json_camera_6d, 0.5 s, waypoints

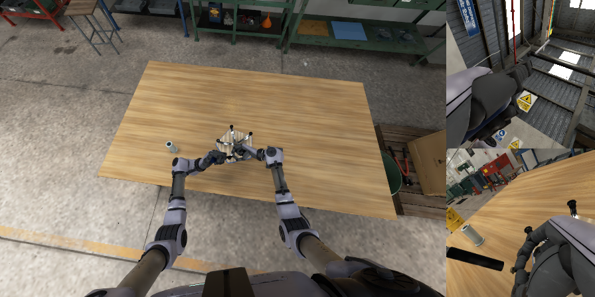R 55 46 817, -81 50 31, -33 -82 47, 0, tips 15 40 108, 21 51 110, 5 45 63, -12 43 56, -28 41 51. L 6 73 604, 78 37 -51, -22 92 32, 0, tips 66 -94 79, 21 -43 75, 5 -41 74, -11 -38 72, -28 -44 73. Base. Camera 890, 0 -36 -93
{"right": {"position": [0.055, 0.046, 0.817], "rotation": [-0.484, -0.278, -0.830, -0.328, -0.822, 0.466], "gripper": 0.000, "thumb": [0.015, 0.040, 0.108], "index": [0.021, 0.051, 0.110], "middle": [0.005, 0.045, 0.063], "ring": [-0.012, 0.043, 0.056], "little": [-0.028, 0.041, 0.051]}, "left": {"position": [0.006, 0.073, 0.604], "rotation": [-0.586, 0.133, -0.799, -0.224, 0.921, 0.317], "gripper": 0.000, "thumb": [0.066, -0.094, 0.079], "index": [0.021, -0.043, 0.075], "middle": [0.005, -0.041, 0.074], "ring": [-0.011, -0.038, 0.072], "little": [-0.028, -0.044, 0.073]}, "base": [0.000, 0.000, 0.000]}

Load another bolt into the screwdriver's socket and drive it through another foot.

{"right": {"position": [0.052, 0.049, 0.817], "rotation": [-0.587, -0.253, -0.769, -0.540, -0.585, 0.605], "gripper": 0.000, "thumb": [0.017, 0.045, 0.106], "index": [0.020, 0.044, 0.105], "middle": [0.005, 0.045, 0.063], "ring": [-0.012, 0.043, 0.057], "little": [-0.027, 0.040, 0.052]}, "left": {"position": [0.006, 0.073, 0.604], "rotation": [-0.585, 0.136, -0.800, -0.226, 0.920, 0.322], "gripper": 0.000, "thumb": [0.064, -0.095, 0.079], "index": [0.021, -0.043, 0.072], "middle": [0.005, -0.042, 0.070], "ring": [-0.011, -0.040, 0.068], "little": [-0.029, -0.045, 0.072]}, "base": [0.000, 0.000, 0.000]}
